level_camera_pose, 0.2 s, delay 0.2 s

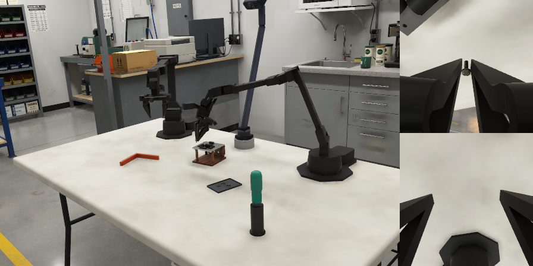R -239 444 1864, 0 100 -2, -99 0 16, 62. L -43 498 1620, -40 90 -17, 26 -6 -96, 8. Camera 632, -2 28 96, 100 6 0
R440611716500600498401500516062 L489624655460590483526494404008

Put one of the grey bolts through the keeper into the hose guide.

L488630670444582492511498401000
